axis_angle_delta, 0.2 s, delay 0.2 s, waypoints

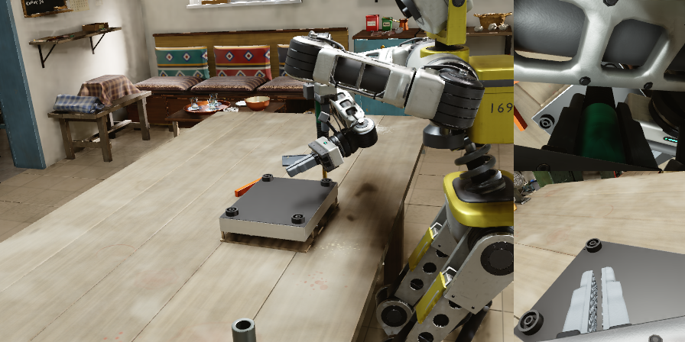R 394 -21 151, 86 37 -35, 38 -92 -3, 7. L 323 -151 233, 0 -2 -100, -41 91 -2, 31. Base. Camera 217 1303 647, 19 -92 -34, -98 -17 -7

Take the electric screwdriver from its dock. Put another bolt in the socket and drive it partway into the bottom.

right position: 0.0 0.0 0.0; gripper: 0.9
left position: -0.1 -0.4 0.0; rotation: 0.78 -0.24 0.58 1.5; gripper: 0.0
base: 0.0 0.0 0.0
